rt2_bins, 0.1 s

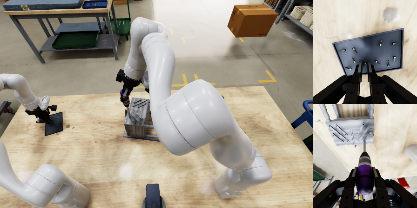R 391 99 314, 9 36 -93, -97 25 0, 33. L 485 608 30, 0 0 -100, -99 -10 0, 12. Camera -84 -5 821, 63 -4 -77, -7 -100 0

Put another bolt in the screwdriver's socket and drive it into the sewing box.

0 128 128 128 128 128 128 190 128 129 128 128 128 128 218
